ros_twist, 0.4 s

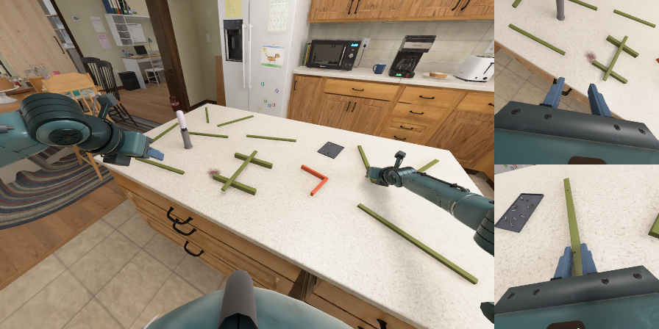R 654 -595 21, 75 -26 -60, -33 -94 0, 17. L 492 249 261, 63 -11 -77, -17 -99 0, 45. Base. Head -2 39. Camera 115 -3 525, 78 -3 -63, -4 -100 0

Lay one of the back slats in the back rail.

right_twist: {linear: {x: -0.003, y: 0.000, z: 0.134}, angular: {x: 0.00, y: 0.00, z: 0.00}}
right_gripper: {position: 0.008}
left_twist: {linear: {x: 0.000, y: 0.000, z: 0.000}, angular: {x: 0.00, y: 0.00, z: 0.00}}
left_gripper: {position: 0.045}
cmd_vel: {linear: {x: 0.000, y: 0.000}, angular: {z: 0.000}}
head: {pan: 0.00, tilt: 0.00}
